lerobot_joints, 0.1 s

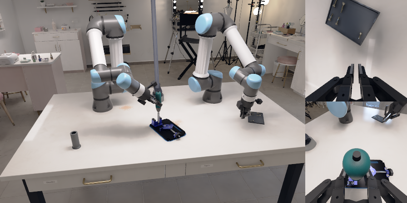R joints 9 3 121 107 45 -113, 401 -55 177, -31 67 -67, 91 42 0, 35. L joints -22 7 125 116 100 -107, 438 475 67, -32 7 -95, 95 8 -32, 10. Camera 1625 -211 785, -89 9 -44, 12 99 -3
{"right_j1.pos": 9.3, "right_j2.pos": 3.2, "right_j3.pos": 120.9, "right_j4.pos": 107.3, "right_j5.pos": 44.6, "right_j6.pos": -112.7, "right_grip.pos": 41, "left_j1.pos": -21.9, "left_j2.pos": 6.8, "left_j3.pos": 125.3, "left_j4.pos": 115.8, "left_j5.pos": 100.5, "left_j6.pos": -106.7, "left_grip.pos": 12}

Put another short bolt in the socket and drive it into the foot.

{"right_j1.pos": 9.2, "right_j2.pos": 3.1, "right_j3.pos": 120.8, "right_j4.pos": 107.1, "right_j5.pos": 44.6, "right_j6.pos": -112.8, "right_grip.pos": 29, "left_j1.pos": -29.4, "left_j2.pos": 1.6, "left_j3.pos": 133.3, "left_j4.pos": 128.7, "left_j5.pos": 97.0, "left_j6.pos": -126.9, "left_grip.pos": 12}
